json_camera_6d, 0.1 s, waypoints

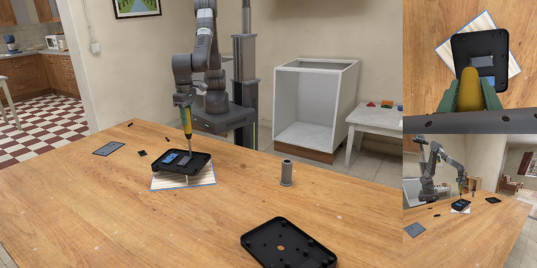R -57 -55 1132, 6 91 40, -44 39 -81, 34. Base. Camera 630, -8 -91 -40
{"arm": {"position": [-0.057, -0.055, 1.132], "rotation": [0.895, 0.126, -0.427, -0.441, 0.388, -0.809], "gripper": 0.034}, "base": [0.000, 0.000, 0.000]}

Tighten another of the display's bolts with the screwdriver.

{"arm": {"position": [-0.057, -0.056, 1.133], "rotation": [0.893, 0.128, -0.432, -0.446, 0.387, -0.807], "gripper": 0.000}, "base": [0.000, -0.001, 0.000]}
